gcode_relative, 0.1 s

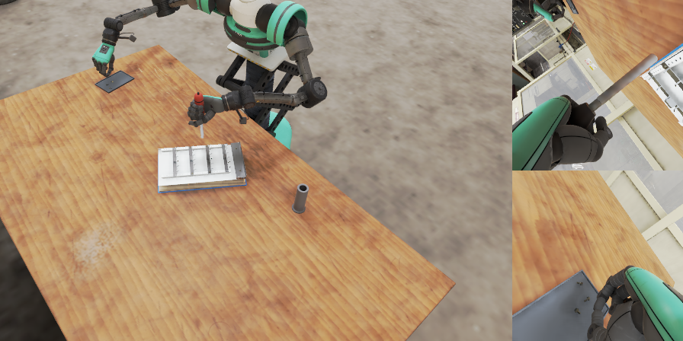R 598 -387 35, 10 -5 -99, 92 38 7, 0, tips 18 39 106, 20 52 108, 6 45 66, -10 42 59, -21 41 53. L 697 244 189, 99 0 -16, 2 99 14, 0, tips 35 -64 103, 20 -38 67, 6 -36 67, -9 -32 63, -22 -31 61. Base. Camera 1405 1048 1115, -55 -39 -74, -63 77 6

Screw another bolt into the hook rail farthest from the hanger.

T1 G91 G1 X-2.0 Y7.4 Z-1.0 A-1.1 B-0.2 C6.5 S0.0
T2 G91 G1 X0.3 Y-19.7 Z-5.2 A-1.2 B2.4 C0.4 S0.0
